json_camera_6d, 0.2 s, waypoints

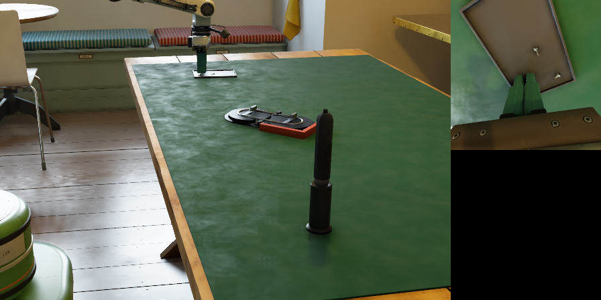R -83 -286 2441, -1 94 34, -17 33 -93, 6. Base. Camera 578, 0 -94 -34
{"arm": {"position": [-0.083, -0.286, 2.441], "rotation": [0.986, 0.061, -0.154, -0.165, 0.333, -0.928], "gripper": 0.006}, "base": [0.000, 0.000, 0.000]}

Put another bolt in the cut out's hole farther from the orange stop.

{"arm": {"position": [-0.083, -0.296, 2.435], "rotation": [0.986, 0.060, -0.154, -0.165, 0.335, -0.928], "gripper": 0.004}, "base": [0.000, 0.000, 0.000]}
